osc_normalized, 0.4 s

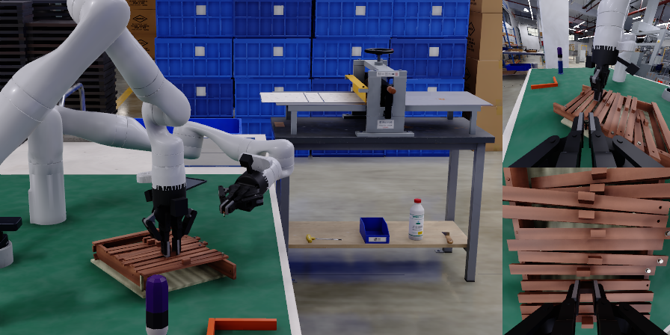R 437 -89 77, 1 0 -100, 82 57 1, 17. L 565 57 123, -47 -87 -18, -89 46 8, 6. Camera 585 -1731 669, 2 97 -24, 100 -2 0

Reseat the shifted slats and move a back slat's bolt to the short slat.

[0.000, 0.000, 0.000, 0.000, 0.000, 0.000, 0.25, 0.000, 0.000, 0.000, 0.000, 0.000, 0.000, 1.00]
